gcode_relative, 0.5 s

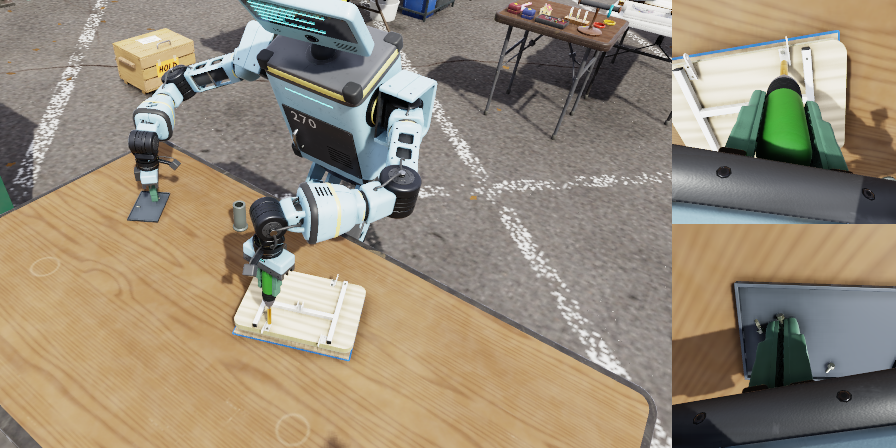R 443 -399 15, 0 0 -100, 65 76 0, 3. L 617 250 184, 0 -1 -100, 2 -100 1, 33. Base. Camera 1232 803 1094, -64 -40 -65, -58 81 7

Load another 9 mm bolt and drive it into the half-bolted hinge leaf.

T1 G91 G1 X0.0 Y9.8 Z28.1 A2.3 B0.9 C-1.0 S5.8
T2 G91 G1 X0.5 Y-2.6 Z-1.0 A0.0 B0.0 C0.0 S22.7
